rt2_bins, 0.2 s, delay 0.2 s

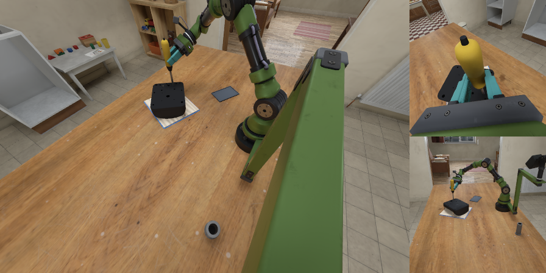R 506 -79 217, 45 72 -53, 85 -53 1, 33. Camera 16 436 537, 29 -51 -81, -87 -49 0

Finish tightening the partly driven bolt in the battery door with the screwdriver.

0 128 128 129 128 128 128 254
